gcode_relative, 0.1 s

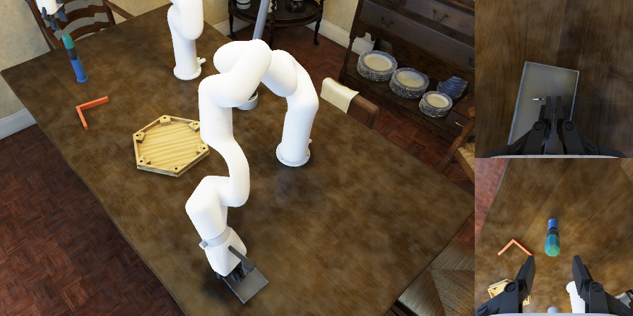R 451 -603 286, 1 0 -100, -80 -60 0, 56. L 536 554 40, -7 45 -89, 99 16 1, 6. Camera 828 886 1084, -42 -48 -77, -75 66 0

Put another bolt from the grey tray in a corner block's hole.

T1 G91 G1 X0.1 Y0.1 Z0.0
T2 G91 G1 X-0.7 Y0.5 Z-2.8 A0.0 B0.0 C0.0 S0.0
